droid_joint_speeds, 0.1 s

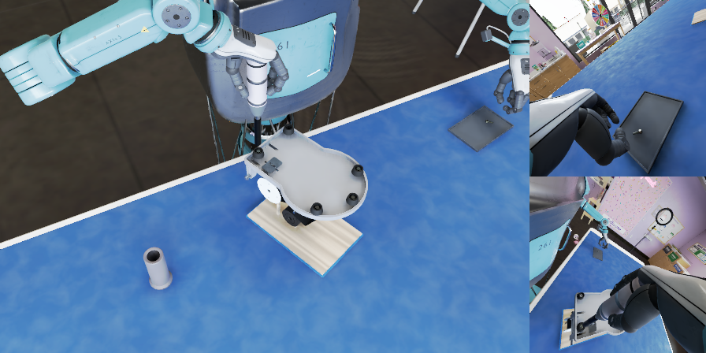R joints 99 71 -54 133 119 -76 -1, 333 -186 367, -2 6 -100, 35 94 5, 27, tips 7 28 123, 25 68 125, 6 71 125. L joints -34 58 36 102 90 -53 -26, 355 495 53, -4 -17 -98, -98 22 0, 3, tips 17 -34 106, 18 -61 107, 6 -43 73. Torso joints 270. Base. Camera 963 -477 980, -56 28 -78, 44 90 0

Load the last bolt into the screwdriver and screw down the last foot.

[0.00, 0.00, 0.00, 0.00, 0.00, 0.00, 0.00, 0.88, 0.000, 0.000, 0.000, 0.000, 0.000, 0.000, 0.000, 0.000, 0.000, 0.00, 0.00, 0.00, 0.00, 0.00, 0.00, 0.00, 0.96, 0.000, 0.000, 0.000, 0.000, 0.000, 0.000, 0.000, 0.000, 0.000, 0.000, 0.000, 0.000, 0.00]
